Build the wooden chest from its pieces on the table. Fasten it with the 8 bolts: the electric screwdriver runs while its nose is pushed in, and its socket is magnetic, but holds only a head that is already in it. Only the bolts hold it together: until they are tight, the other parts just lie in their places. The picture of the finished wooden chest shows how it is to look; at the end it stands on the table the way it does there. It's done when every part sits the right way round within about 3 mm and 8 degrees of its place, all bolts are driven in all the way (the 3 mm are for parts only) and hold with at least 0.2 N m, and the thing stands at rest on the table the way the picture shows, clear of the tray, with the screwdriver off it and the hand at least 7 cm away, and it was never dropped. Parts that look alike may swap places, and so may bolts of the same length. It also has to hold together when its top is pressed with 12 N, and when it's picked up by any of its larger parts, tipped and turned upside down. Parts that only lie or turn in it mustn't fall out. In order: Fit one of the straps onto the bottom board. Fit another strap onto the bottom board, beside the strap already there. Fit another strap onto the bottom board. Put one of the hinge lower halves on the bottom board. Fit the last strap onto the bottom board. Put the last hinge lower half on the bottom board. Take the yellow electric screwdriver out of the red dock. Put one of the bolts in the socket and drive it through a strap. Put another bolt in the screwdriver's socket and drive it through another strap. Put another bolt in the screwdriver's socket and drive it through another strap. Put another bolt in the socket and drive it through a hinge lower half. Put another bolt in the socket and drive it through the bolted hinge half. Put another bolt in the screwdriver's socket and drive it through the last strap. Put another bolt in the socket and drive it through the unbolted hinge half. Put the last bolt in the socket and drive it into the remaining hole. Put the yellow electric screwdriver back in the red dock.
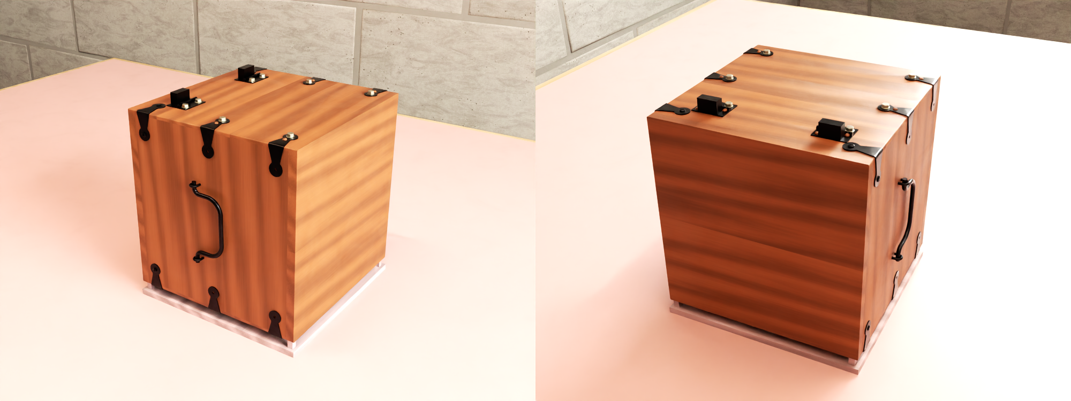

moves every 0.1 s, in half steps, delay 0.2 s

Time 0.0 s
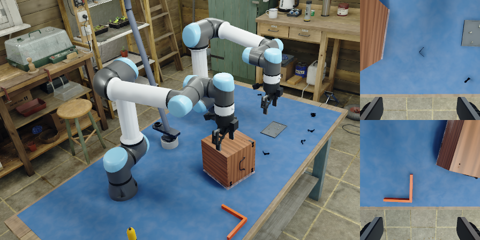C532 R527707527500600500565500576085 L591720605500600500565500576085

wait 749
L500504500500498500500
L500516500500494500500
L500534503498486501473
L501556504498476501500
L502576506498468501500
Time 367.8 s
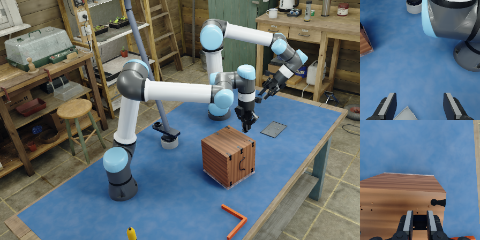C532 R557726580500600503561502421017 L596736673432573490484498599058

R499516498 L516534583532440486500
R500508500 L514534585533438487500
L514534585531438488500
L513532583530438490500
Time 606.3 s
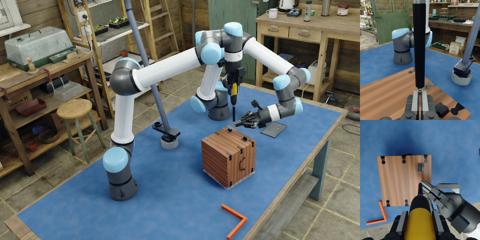C532 R544681590500600500582500557030 L547726590404526501501500600002

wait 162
R500500500
R500502500
R500502500
R500502500
hold
R500502500
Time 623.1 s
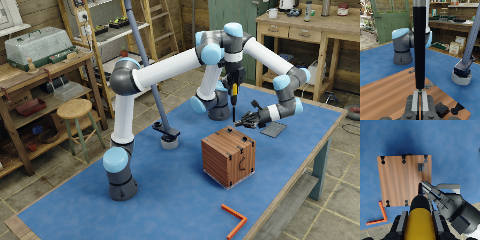C532 R544681590500600500582500557030 L547726590404526501501500600002

hold
R500502500
R500502500500510500500
R500502500500520500500 L500498500
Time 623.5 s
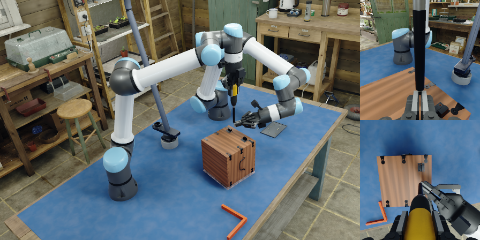C532 R544682590500600500582500557030 L547726590404526501501500600002

R500500500500526500500
R500500500500530500500
R500500500500530500500
R500500500500528500500
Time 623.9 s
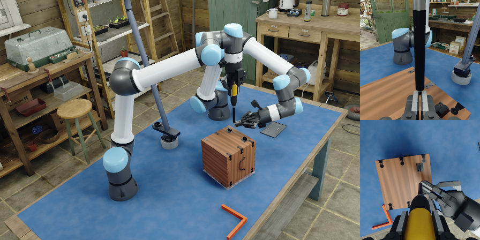C532 R544682590500600500589500546030 L547726590404527501501500600002

R500500500500528500500
R500500500500530500500
R500500500500530500500
R500500500500530500500
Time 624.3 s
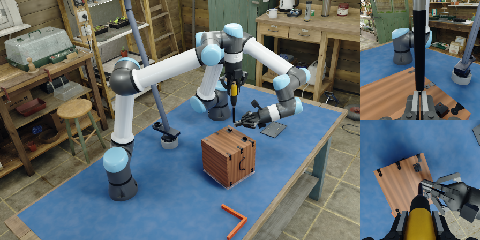C532 R544682590500600500597500525030 L547726590404527501501500600002

R500500500500528500500
R500500500500528500500
R500500500500528500500
R498500501500530500500
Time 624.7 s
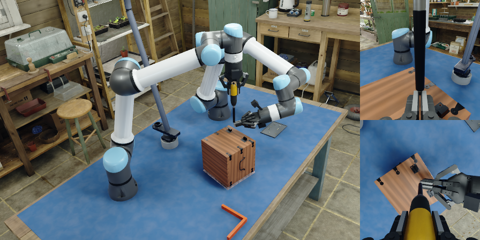C532 R544682590500600500600500503030 L547726590404526501501500600002

R498500501499530498500
R500500500500528500500
R500500500500528500500
R500500500500528500500
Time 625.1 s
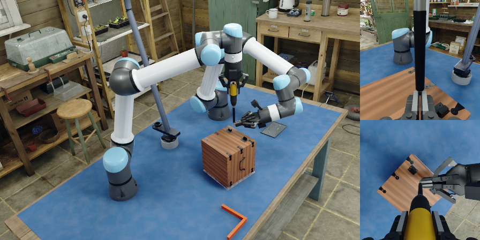C532 R544682590500600500598500481030 L547726590404526501501500600002

R500500500500528500500
R500500500500530500500
R500498500500530500500
R500498500500528500500
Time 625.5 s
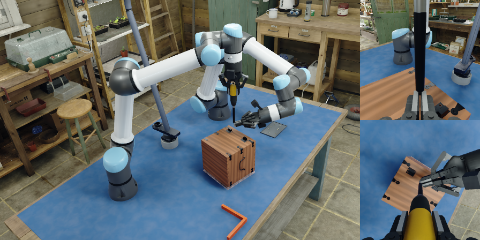C532 R544682590500600500592500460030 L547726590404526501501500600002

R500500500500528500500
R498500501500530500500
R500500500500520500500
R500500500500508500500
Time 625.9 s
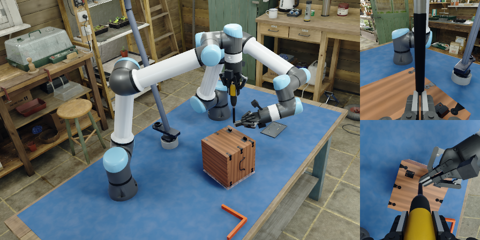C532 R544682590500600500581500441030 L547726590404526501501500600002

hold
hold
hold
hold
hold
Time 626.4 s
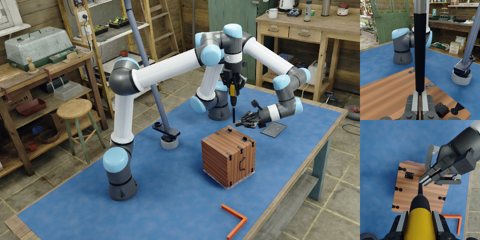C532 R544682590500600500575500434030 L547726590404526501501500600002

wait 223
L500500500500502500514
L500500500500502500503
hold
hold
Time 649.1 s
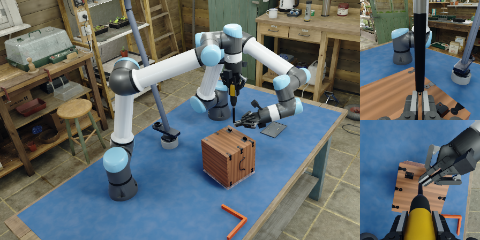C532 R544683590500600500575500434030 L547726590404527502501500600019

hold
hold
hold
L506502501
R500496500 L515504503
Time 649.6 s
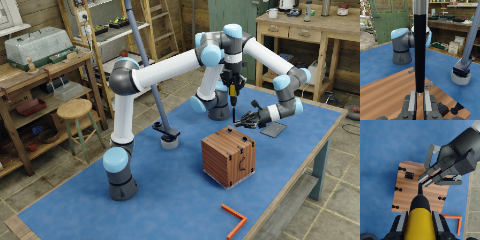C532 R544683590500600500575500434030 L547726590404526502502500600008

R500494500 L526510511498500497500
R500494497 L536516520494500489500
R501498489 L546526538491502482500
R502504476 L554534554488504474500
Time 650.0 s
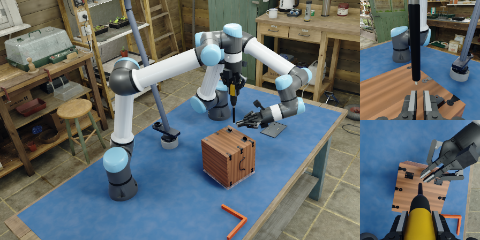C532 R544682590500600500575500434030 L551728592404528501501501600008

R503512458 L558544566484506469500
R503520442498500501500 L560548575483510465500
R504528426 L562550578485512464500
R504534424 L561548579484512462500
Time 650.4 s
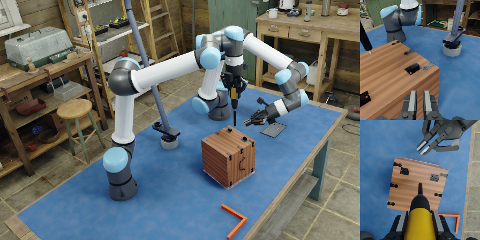C532 R544684583500600500575500434030 L563736604411546500506511599008

R505536434 L561548579485512461500
R504536452498500501500 L560548578488514461500
R502532470 L561548577488514461500
R502526483 L561548577488516461500
